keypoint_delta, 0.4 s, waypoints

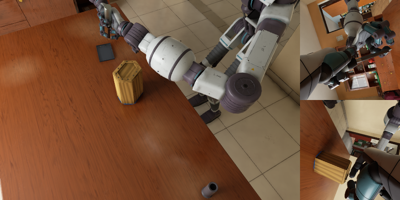R -207 761 883, -20 40 -89, 98 10 -17, 0, tips 24 44 133, 27 73 135, 9 55 93. L -250 623 835, -97 20 12, -6 25 -97, 0, tips 85 -117 98, 31 -42 85, 7 -42 71. Base. Camera 1008, 0 83 55, 100 -1 0

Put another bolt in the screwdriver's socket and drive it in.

R492483494501534518501531516t500501500i500500500m500500500 L527483476504511512506514512t498499501i501499494m500496499 B500500500
